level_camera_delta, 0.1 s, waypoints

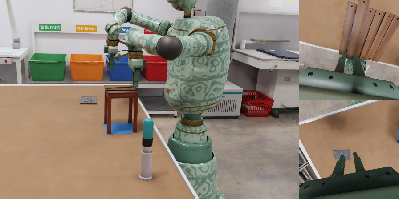R -196 339 1785, -6 98 20, 25 21 -95, 26. L -47 357 1455, 5 100 1, -24 1 97, 22. Base. Camera 588, 1 28 96, 100 -5 0

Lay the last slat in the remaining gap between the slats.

R500500500500501499500 L506514503501499500494 B500500500
